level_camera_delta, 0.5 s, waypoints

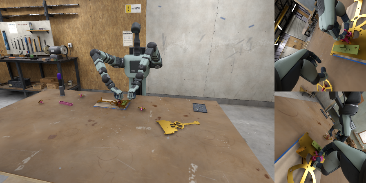R -151 481 1122, 3 100 -5, 93 -5 -38, 0, tips 15 30 90, 16 45 92, 5 37 56, -8 35 50. L -41 456 1065, 6 98 -21, 62 13 77, 8, tips 15 -25 91, 15 -54 92, 5 -36 62, -8 -34 55. Base. Camera 526, 0 34 94, 100 0 0

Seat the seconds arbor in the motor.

R499501501500500500501t500502499i501497498m500500500r500500500 L500500500500500500501t500501500i501501500m500500500r500500500 B500500500
